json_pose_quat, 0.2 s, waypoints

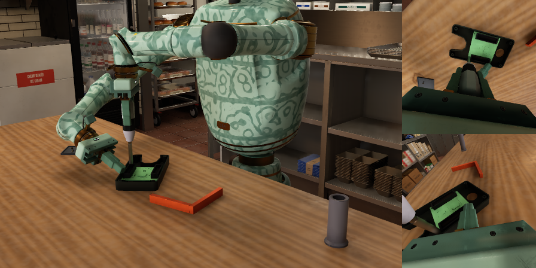R 566 28 798, -23 87 -44, 97 26 0, 0. L 500 -17 916, 1 0 -100, 71 71 1, 33. Base. Camera 1209 1150 1266, -61 -74 -28, -76 64 -2
{"right": {"position": [0.566, 0.028, 0.798], "rotation": [0.419, -0.516, -0.674, -0.322], "gripper": 0.000}, "left": {"position": [0.500, -0.017, 0.916], "rotation": [0.003, 0.383, 0.924, 0.002], "gripper": 0.033}, "base": [0.000, 0.000, 0.000]}

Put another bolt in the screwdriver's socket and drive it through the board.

{"right": {"position": [0.567, 0.027, 0.794], "rotation": [0.416, -0.520, -0.675, -0.319]}, "left": {"position": [0.501, -0.017, 0.925], "rotation": [0.001, 0.383, 0.924, 0.000], "gripper": 0.023}}
